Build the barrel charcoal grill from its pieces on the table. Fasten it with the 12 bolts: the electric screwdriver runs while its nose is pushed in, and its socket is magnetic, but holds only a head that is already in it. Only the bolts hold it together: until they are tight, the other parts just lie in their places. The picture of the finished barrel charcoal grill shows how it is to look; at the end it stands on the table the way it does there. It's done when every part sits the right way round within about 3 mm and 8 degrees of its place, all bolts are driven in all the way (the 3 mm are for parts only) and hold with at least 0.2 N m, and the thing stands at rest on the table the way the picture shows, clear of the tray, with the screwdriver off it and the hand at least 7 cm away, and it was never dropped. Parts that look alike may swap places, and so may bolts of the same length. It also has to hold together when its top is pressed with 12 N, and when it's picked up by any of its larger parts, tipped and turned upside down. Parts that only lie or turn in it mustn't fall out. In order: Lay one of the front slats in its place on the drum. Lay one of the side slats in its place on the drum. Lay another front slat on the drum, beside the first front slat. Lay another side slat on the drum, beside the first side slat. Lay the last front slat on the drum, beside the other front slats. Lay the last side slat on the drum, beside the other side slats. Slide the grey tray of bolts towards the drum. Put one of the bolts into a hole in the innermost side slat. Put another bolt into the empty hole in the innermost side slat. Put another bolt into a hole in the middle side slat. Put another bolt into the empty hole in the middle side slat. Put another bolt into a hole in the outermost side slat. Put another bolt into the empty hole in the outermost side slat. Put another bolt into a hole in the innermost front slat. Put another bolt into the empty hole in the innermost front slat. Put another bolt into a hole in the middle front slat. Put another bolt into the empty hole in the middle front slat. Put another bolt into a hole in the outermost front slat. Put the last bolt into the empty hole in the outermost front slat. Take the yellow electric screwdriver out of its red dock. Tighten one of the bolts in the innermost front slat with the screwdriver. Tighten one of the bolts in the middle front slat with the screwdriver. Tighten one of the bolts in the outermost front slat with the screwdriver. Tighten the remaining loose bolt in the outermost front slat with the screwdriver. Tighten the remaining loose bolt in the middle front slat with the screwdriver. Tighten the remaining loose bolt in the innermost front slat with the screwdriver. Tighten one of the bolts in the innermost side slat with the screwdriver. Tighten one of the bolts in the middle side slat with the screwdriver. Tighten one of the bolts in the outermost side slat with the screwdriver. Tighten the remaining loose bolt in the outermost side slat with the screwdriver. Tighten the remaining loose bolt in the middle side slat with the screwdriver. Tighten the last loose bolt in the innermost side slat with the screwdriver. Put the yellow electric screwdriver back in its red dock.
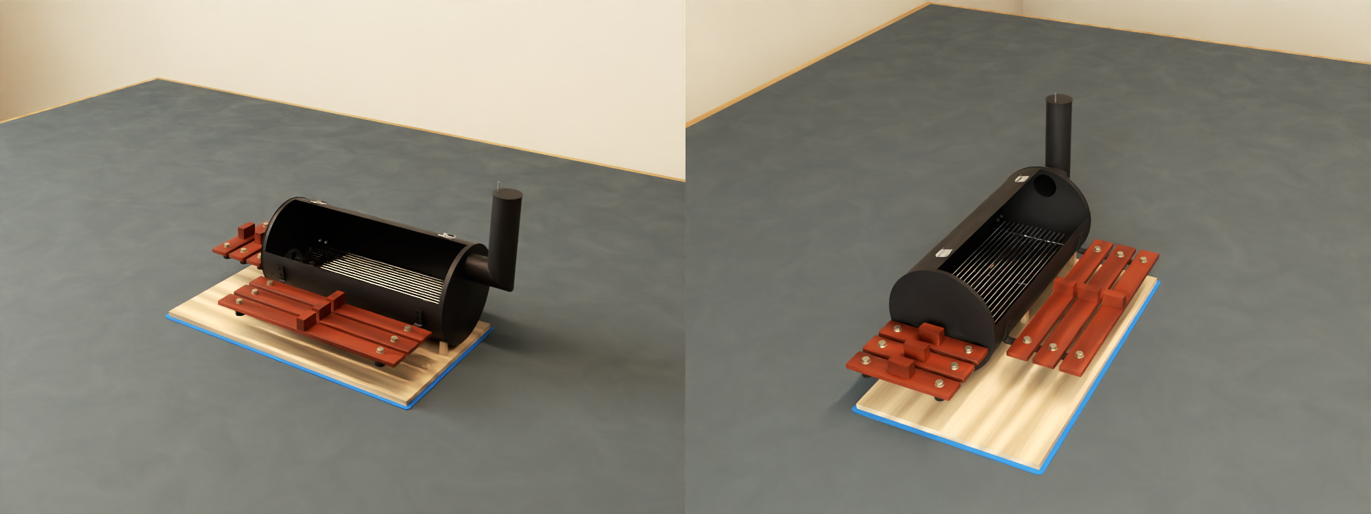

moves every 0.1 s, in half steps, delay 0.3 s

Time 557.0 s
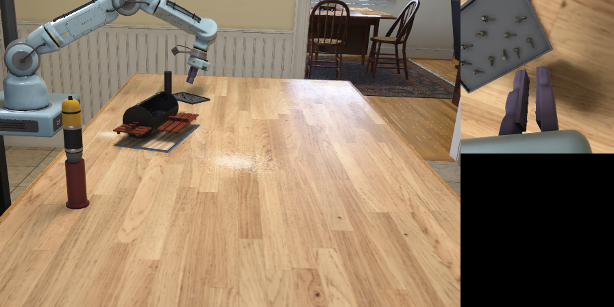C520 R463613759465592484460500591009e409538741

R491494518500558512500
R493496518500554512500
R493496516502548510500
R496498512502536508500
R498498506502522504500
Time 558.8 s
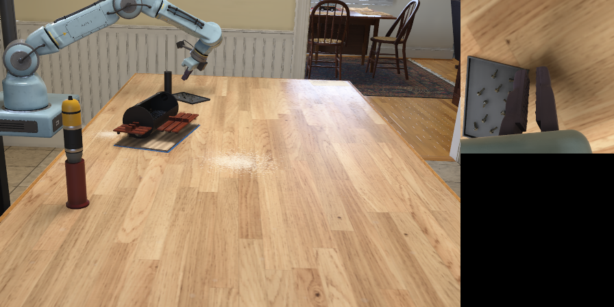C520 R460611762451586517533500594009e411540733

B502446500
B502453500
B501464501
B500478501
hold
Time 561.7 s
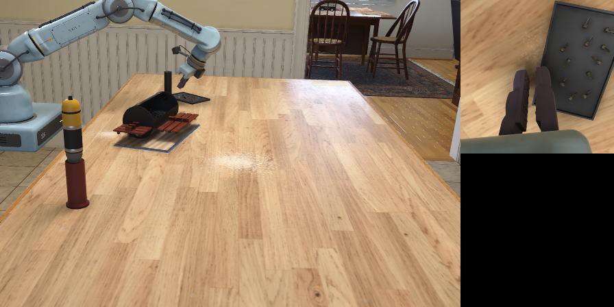C520 R458611729451585518535500594009e409540700

R495502518506556510500
R495502518508558508500
R497500520510558508500
R497500520510558508500
R499502520510560506500
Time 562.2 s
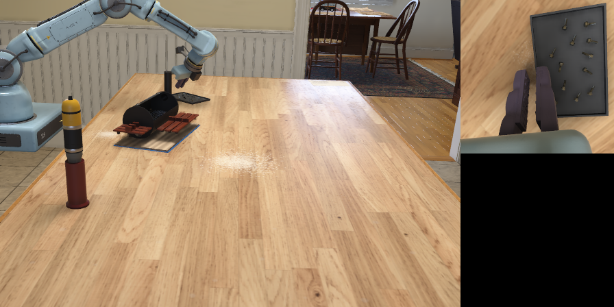C520 R457612733456581539566500575009e407535698

R499502518510558504500
R501502516510558502500
R501502518512558502500
R501502516512558500500
R502502514512556498500e472472513
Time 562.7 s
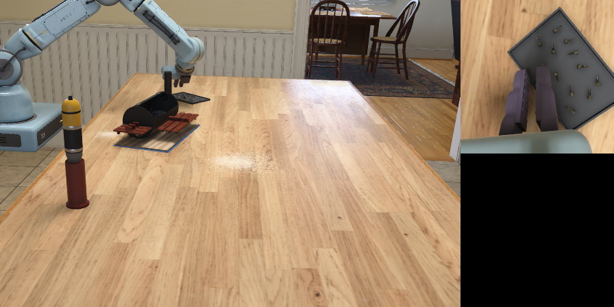C520 R456612738481574565596500528009e401525697

R500500512512552498500e474474507
R500502512510550498500
R502502508508548496500
R500504512508546496500e472490545
R500504510508546496500e465496577
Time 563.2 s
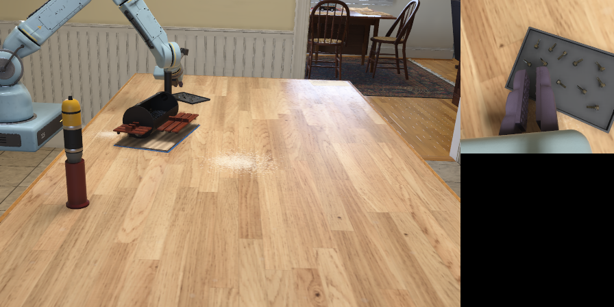C520 R457613742522565572595500470009e393516699

R502504510508548494500e457504592
R502504506508548492500
R502506504506548490500
R504504502504538492500
R502502504504524494500
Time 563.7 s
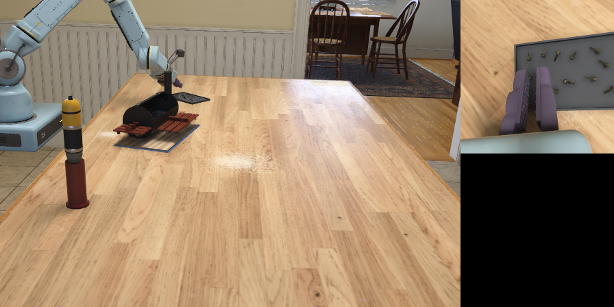C520 R457614745555559559573501432009e384516716

R502502502502514496500
R500500502500506498500
hold
hold
hold
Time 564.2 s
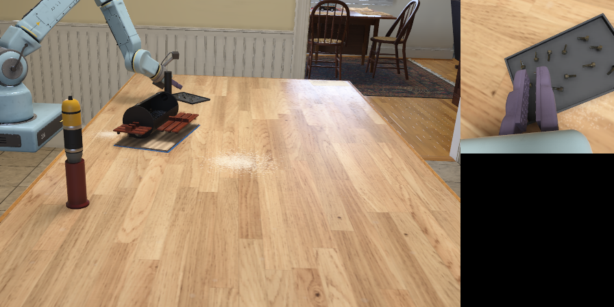C520 R457615745571554545554500416009e379518725

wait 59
R500502500
R504506502500504500500e498508514
R510512504500510502500e493518532
R516518505500514502500e490528546
R520518509500516502500e484536555
R520514511500516500500e480538557
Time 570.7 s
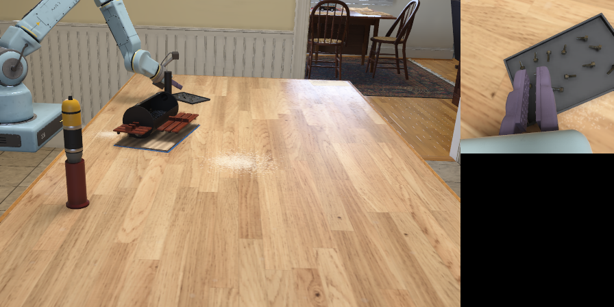C520 R458616745572554544552500415009e378518727

R516508511500514498500
R510504510500508498500e485520531
R502500504500504498500
R500500502
hold
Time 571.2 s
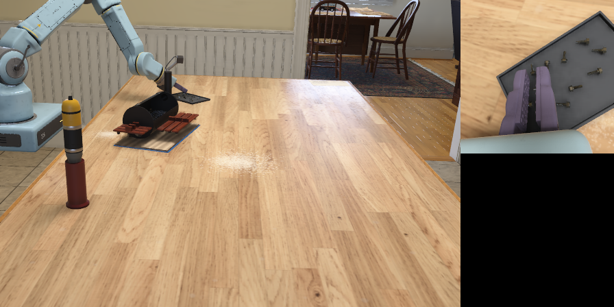C520 R463619748577555534540501408009e375527740

hold
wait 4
R504506502
R506510504
R506510504
hold
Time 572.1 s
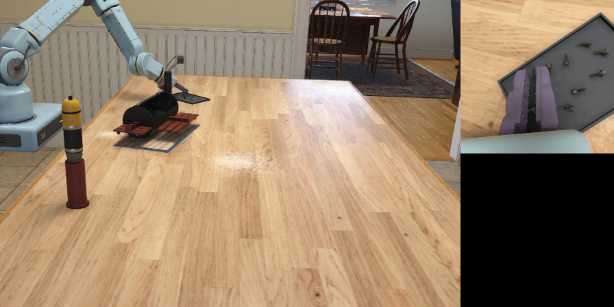C520 R463620748578554532538500408009e373528742

hold
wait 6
R498500504
R496500508
hold
hold
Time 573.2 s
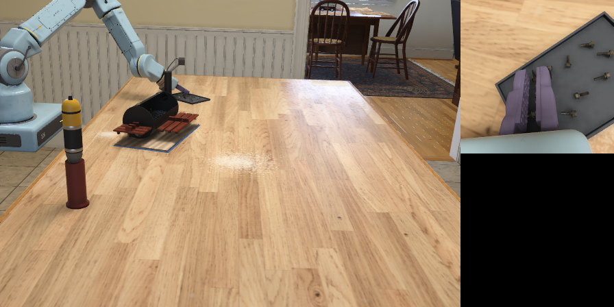C520 R464621749578554532538500408009e374530743

hold
hold
hold
hold
hold
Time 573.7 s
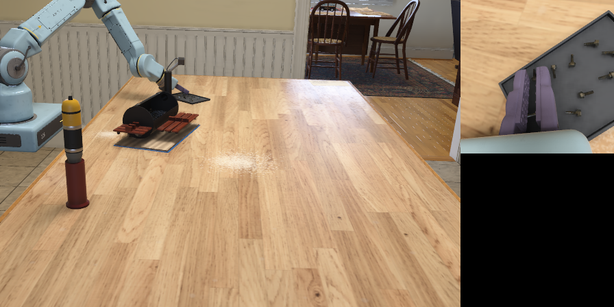C520 R464621750578554532538500408009e374530744

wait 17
R500502500
R500504500
R500504500
hold
R500502500
hold
hold
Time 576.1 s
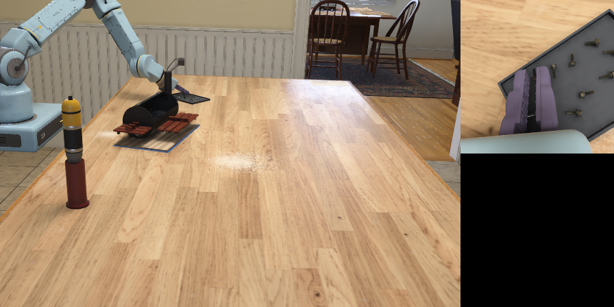C520 R464622750578554532538500408009e374531744

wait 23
R500500500500500500497
hold
R500500500500500500497
hold
hold
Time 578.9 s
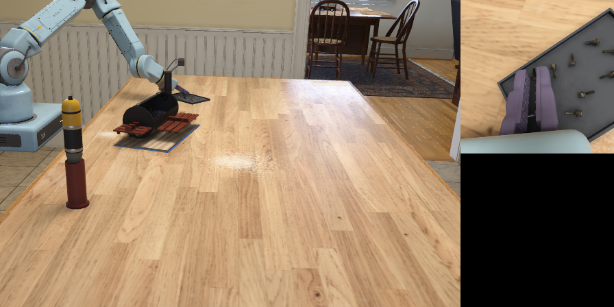C520 R464622750578554532538500408007e374531744

hold
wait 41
R500496500
R500488500
R502480496
R504478492
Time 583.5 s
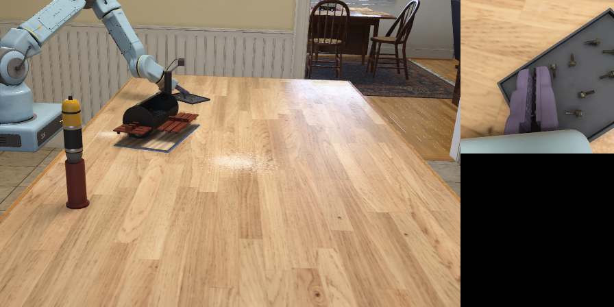C520 R464622750578554532538500408006e374531744

R507472482
R511464466
R516452449
R520446435
R523446425498500502500
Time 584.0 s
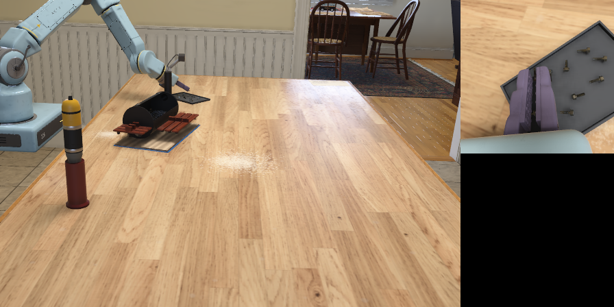C520 R465617748578554532538500408006e373527741

R523450415498502504500
R521456409496504510500
R515466407493510520500
R511474416493512524500
R504486448495508518500
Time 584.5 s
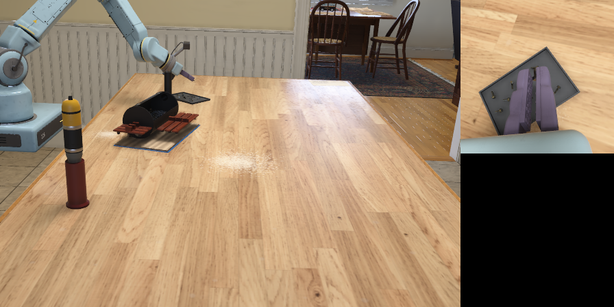C520 R470603729577555531537500407006e377514723

R503492474496506510500
R500496488498504508500
R500498486498504510500
R499496482498504508500
R501494484498504508500e503492468
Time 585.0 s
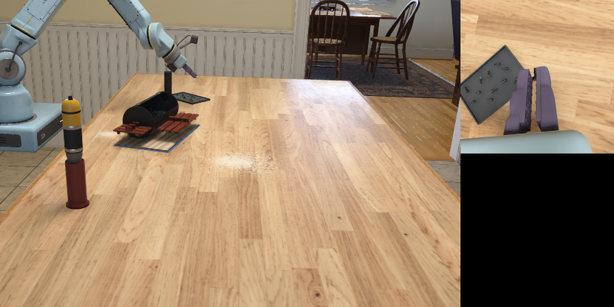C520 R472597712569568522530500405006e378506704

R502494486498504508500e501494480
R501496484498504508500
R500498486498504508500
R501498484498504508500
R500496486496504508500
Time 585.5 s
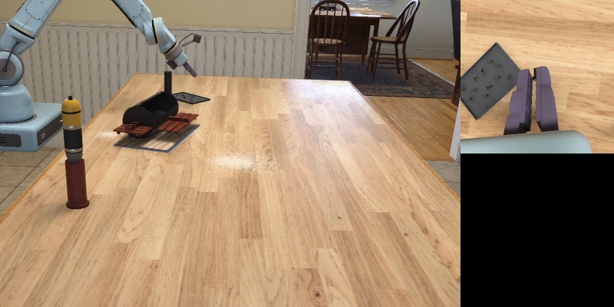C520 R473596707565574518527501404006e379503695

R499496476496508512500
R499496464497510520500
R498494454495512526500
R496494452495514528500
R496494444495516534500e525526515
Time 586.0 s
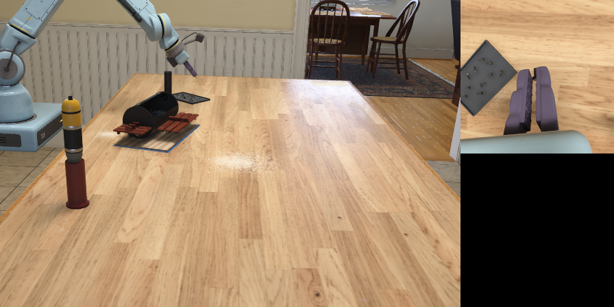C520 R473595703559580514522501402006e378504701

R495494426495520542500e540528489
R493494412496524548500e551528460
R491494408500524550500e560528434
R489494408502524552500e563534422
R485496410504524552500
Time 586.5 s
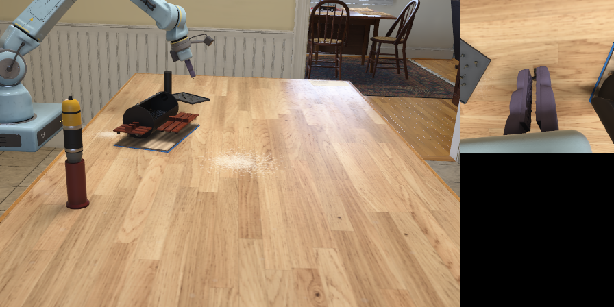C520 R471593685528596503505501400006e387512704

R481502417506524548500e559548418
R479506413507522544500
R477508405509518538500
R479514405509512528500
R483520403507508518500
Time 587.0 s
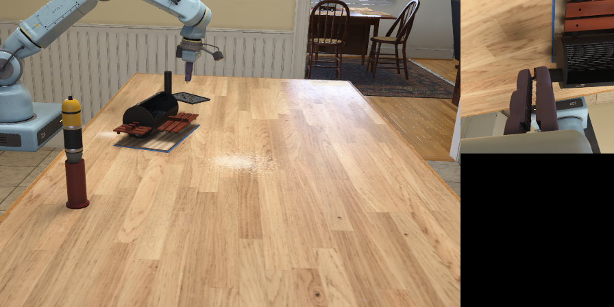C520 R468592663486599503483501401006e400521687

R483524405502504510500
R479530407500502504500
R475534411
R473540417
R475544427
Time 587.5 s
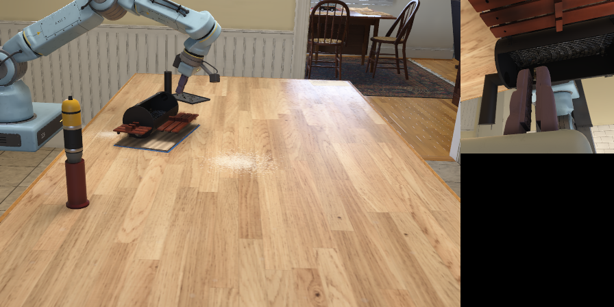C520 R462596637465593511472501404006e409533667

R478542441
R483534461
R489522480
R496510492500500500500
R498504496
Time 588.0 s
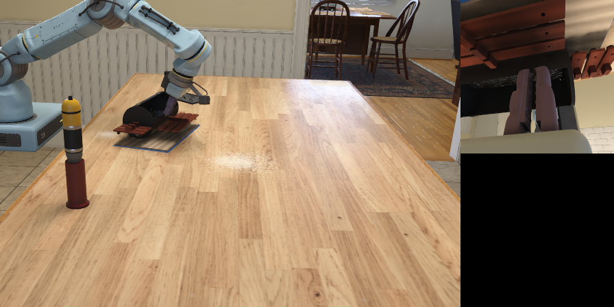C520 R456607615464593511472501404006e410538655

hold
hold
hold
hold
hold
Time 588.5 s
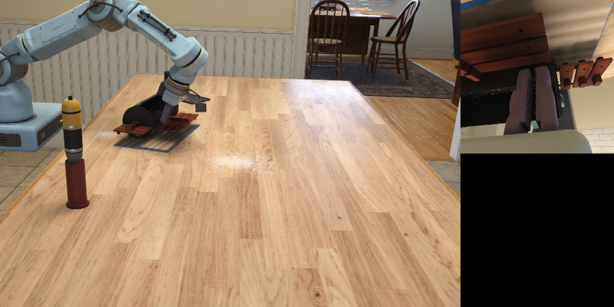C520 R454610612464593511472501404006e410539654

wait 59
R500502500
R500508500
R498514502
R498514502
hold
hold
hold
hold
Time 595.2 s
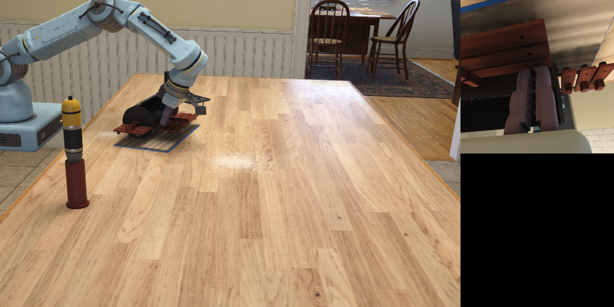C520 R454612613464593511472501404006e410540654

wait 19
R500504500
R500508500
R500508500
hold
hold
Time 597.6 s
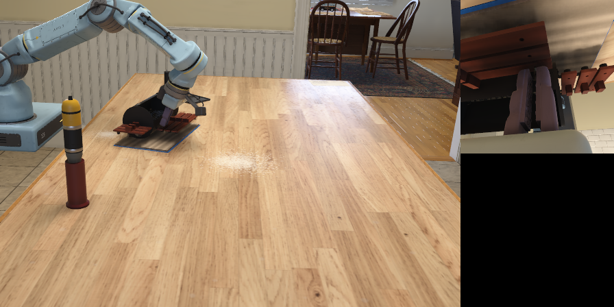C520 R454613613464593511472501404006e411540654

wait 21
R500500500502500500504
hold
hold
hold
hold
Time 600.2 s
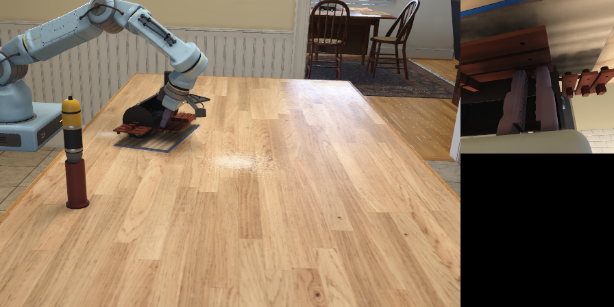C520 R454613613464593512472502404010e411541654

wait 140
R498494498
R498484498
R504480502498498498500
R512484510498496496500
R523484525498492490500
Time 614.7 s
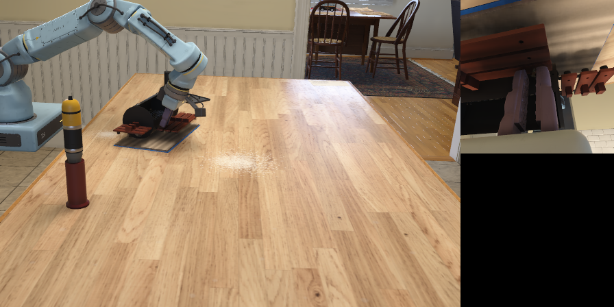C520 R454612613464593512472502404010e411540654

R533480541497486484500
R544480561495482478500
R550486572495478474500
R555488584495476472500
R553492586497478474500
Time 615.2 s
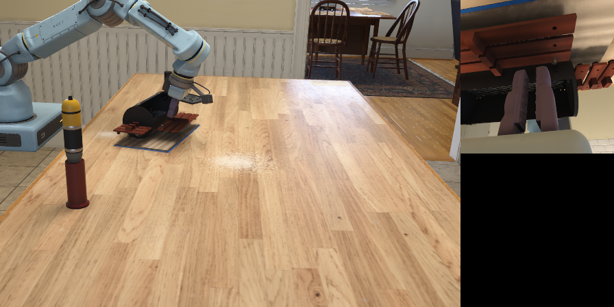C520 R461607621475597506482502402010e409534661

R549496590499478472500
R543496597501476470500
R533498599501476472500
R529500599501476474500
R524500605505476472500
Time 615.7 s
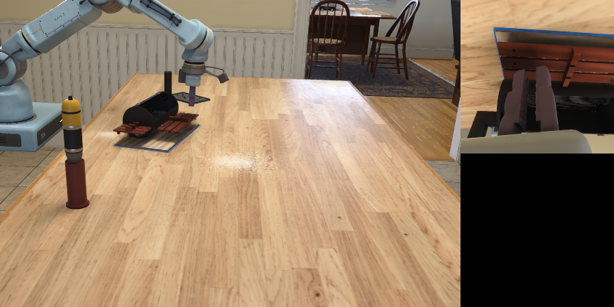C520 R474605643498600501502501400010e406528673

R518502607505476472500e471468527
R512504604507476472500
R506504604509476474500
R498506606509476474500
R492508604509476474500
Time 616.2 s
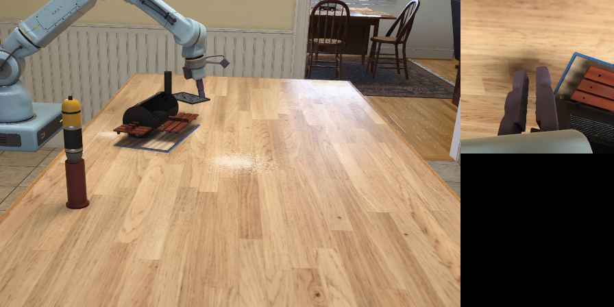C520 R481605674525597508527501404010e398518686

R485508601511478474500
R481504599513478476500
R479504591513478478500
R479506575511480482500
R478508563511484484500
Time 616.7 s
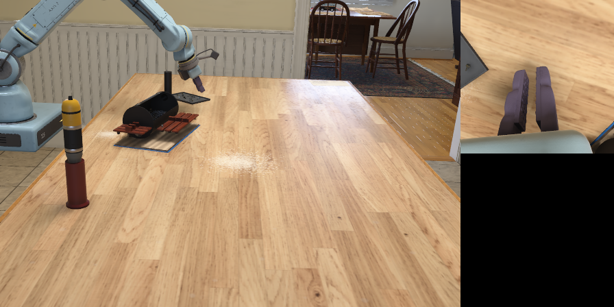C520 R479607700543588522546500411010e393513687

R474508561512486486500
R472508555510486488500
R474506553510486488500
R472508555512484488500e529546423
R460512565516482485500e537562423
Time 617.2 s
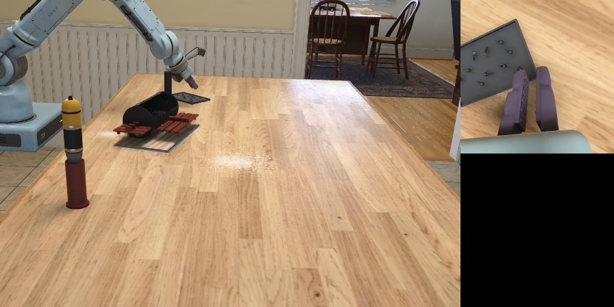C520 R471609721552576539561500421010e394514669

R449516580517478481500
R449516576519478481500
R454516564518482485500
R465514543514486490500
R479512527508492494500
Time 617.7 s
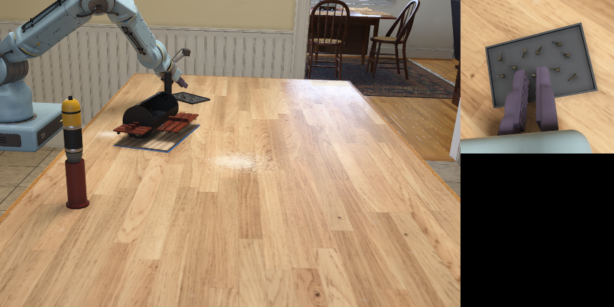C520 R461612737553563556572500431010e402527654

R490508510504496498500
hold
R500502500
hold
hold
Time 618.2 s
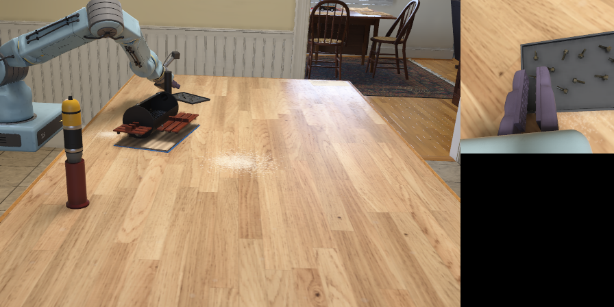C520 R455615746552555566578500438010e410543646

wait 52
R502502504
R512514514500504500500
R525530529500506500500
R529536535500508500500
R521528525
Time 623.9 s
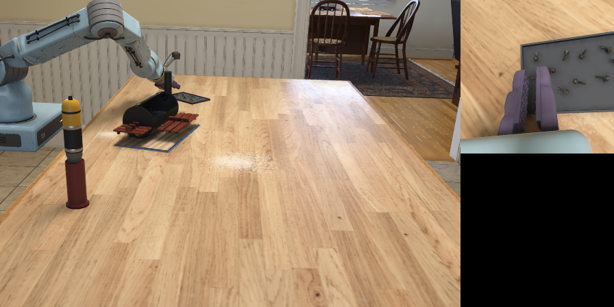C520 R456616747553555565578500437010e411544648

R508512510
hold
hold
hold
hold
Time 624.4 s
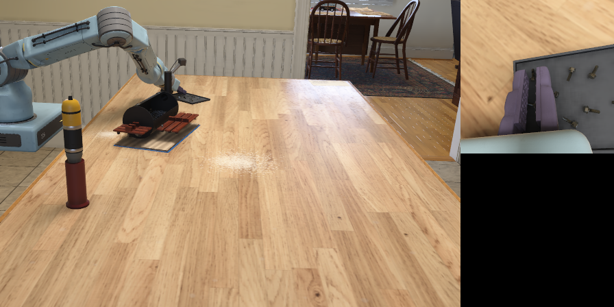C520 R460622752555555563575500434010e415550654

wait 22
R500500500500500500496
hold
hold
hold
hold
hold
R500502500500500500497
hold
hold
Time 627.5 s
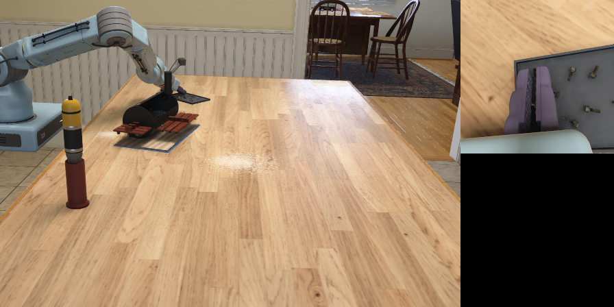C520 R460622752555555563575500434006e415550654

hold
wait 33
R500498500
R500490500
R502480498498502500500
R506480492496504502500
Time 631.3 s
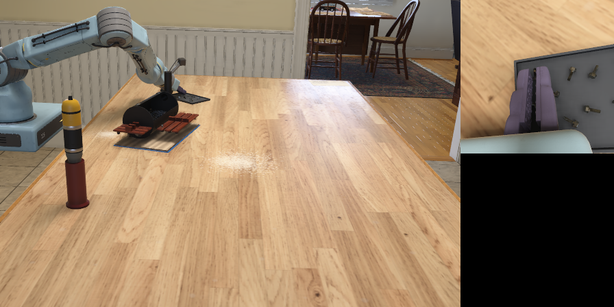C520 R460622752555554563575500434006e415550653

R511480482492508506500
R521476463486514512500
R526472449483520517500
R526474449485520517500
R520482453488516514500
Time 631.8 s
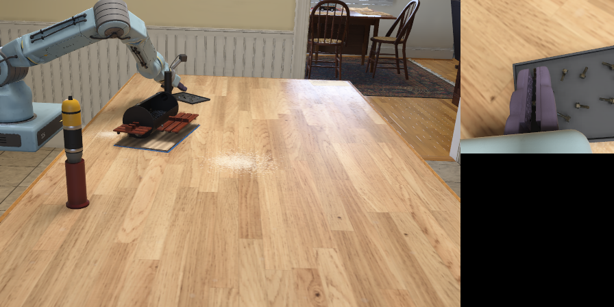C520 R461618750556558560573500432006e412542656

R518488455488514514500
R517490457488514514500
R513490468490512510500
R511494472492510508500
R509496474494508508500
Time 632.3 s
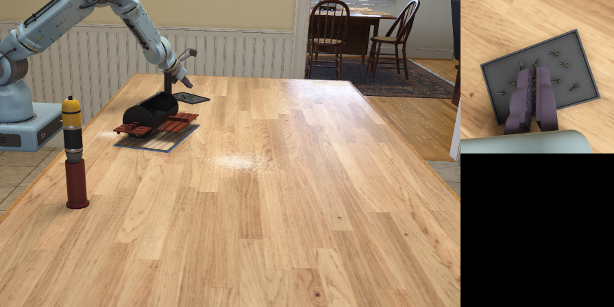C520 R468612737554573542561500421006e400521670

R507492476496508506500
R509492476496508506500
R509494474494508508500
R507496476494508508500
R509494468492510510500
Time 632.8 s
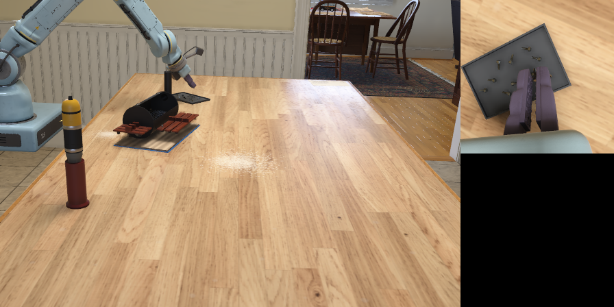C520 R471610729551579533554500416006e391512689

R514492441489516518500e492510546
R517490421487524526500
R517490403485528531500
R513490400487530532500
R507492398489530534500
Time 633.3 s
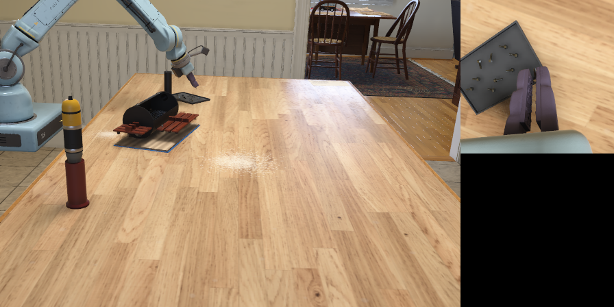C520 R474608717544588521543500410006e387514705

R502494394489530536500
R497496400493530536500
R491496398495530536500
R485498400497530536500
R481502401499530536500
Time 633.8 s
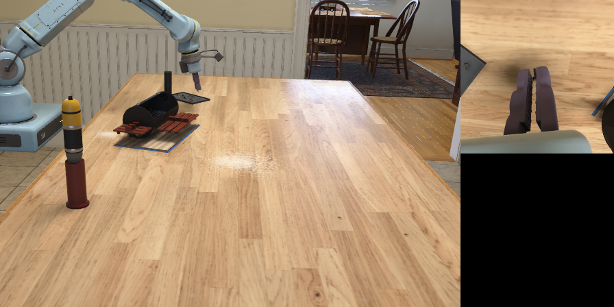C520 R476605689516599502516500401006e396523705

R479506401501530536500
R475508407503530536500
R473514419505528534500
R474520437505522528500
R479520457505516520500
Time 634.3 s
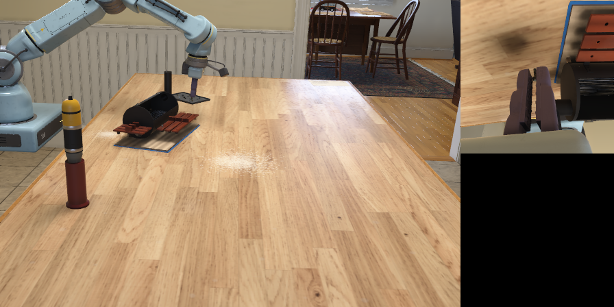C520 R472605665486599501491500400006e406531693

R487516474502510512500
R494510490500504506500
R498504498500502502500
R500500500
hold
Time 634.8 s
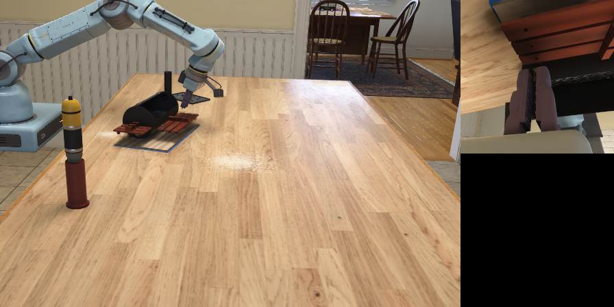C520 R466609649464593509472499404006e413541679

hold
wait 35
R500502500
R498508500
R496516500
R496514502502500500500
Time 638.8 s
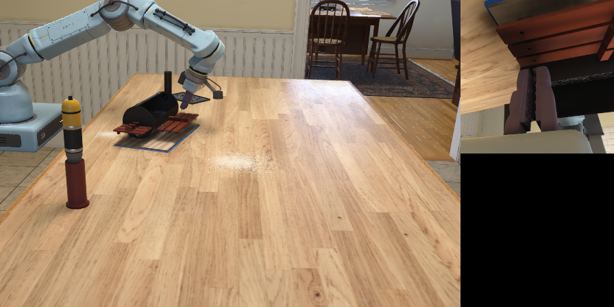C520 R466609649464593510471499404006e413541679

hold
hold
hold
hold
hold
hold
